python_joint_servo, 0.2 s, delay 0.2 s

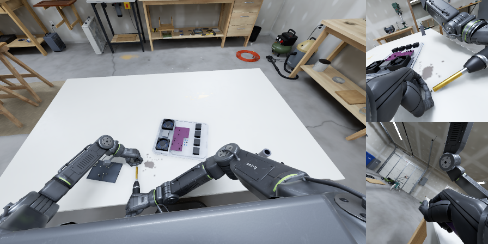R joints 41 1 -123 77 59 22 -7, 165 222 771, -21 64 -74, 1 76 65, 0, tips 31 55 85, 17 32 58, 5 29 60, -7 24 58, -18 24 58. L joints 18 41 -41 78 91 -72 -63, 372 212 757, -38 -9 -92, -23 97 0, 0, tips 16 -34 90, 16 -45 91, 5 -37 55, -8 -35 49, -18 -34 44. Torso joints 792. Base. Head -6 54. Camera 125 -6 1453, 58 -6 -81, -10 -99 0
right.servo_j([0.724, 0.022, -2.152, 1.348, 1.037, 0.381, -0.125])
right.gripper.move(0.000)
right.move_thumb(0.031, 0.055, 0.085)
right.move_index(0.017, 0.032, 0.058)
right.move_middle(0.005, 0.029, 0.060)
right.move_ring(-0.007, 0.024, 0.058)
right.move_little(-0.018, 0.024, 0.058)
left.servo_j([0.318, 0.721, -0.711, 1.353, 1.581, -1.255, -1.101])
left.gripper.move(0.000)
left.move_thumb(0.016, -0.034, 0.090)
left.move_index(0.016, -0.045, 0.091)
left.move_middle(0.005, -0.037, 0.055)
left.move_ring(-0.008, -0.035, 0.049)
left.move_little(-0.018, -0.034, 0.044)
torso.move(0.792)
base.move(0.000, 0.000, 0.000)
head.move(-0.104, 0.942)

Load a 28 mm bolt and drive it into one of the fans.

right.servo_j([0.740, 0.013, -2.163, 1.333, 1.034, 0.393, -0.097])
right.move_thumb(0.029, 0.059, 0.083)
right.move_index(0.017, 0.037, 0.047)
right.move_middle(0.004, 0.038, 0.044)
right.move_ring(-0.008, 0.035, 0.044)
right.move_little(-0.019, 0.034, 0.037)
left.servo_j([0.318, 0.717, -0.712, 1.343, 1.581, -1.253, -1.107])
left.move_thumb(0.015, -0.037, 0.089)
left.move_index(0.017, -0.042, 0.089)
head.move(-0.104, 0.943)
